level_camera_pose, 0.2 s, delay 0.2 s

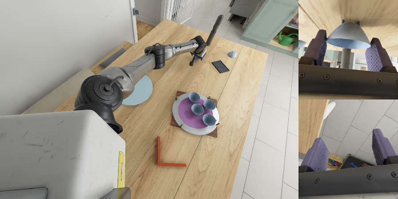R 190 465 -479, -1 99 17, 100 1 3, 76. L 369 585 719, 39 82 43, -74 0 67, 69. Base. Camera 627, 0 87 50, 100 0 0
R547616130499599517600501503076 L592646430539582543426500567069 B500500500

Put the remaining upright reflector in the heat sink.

L592645429539582543426500567062
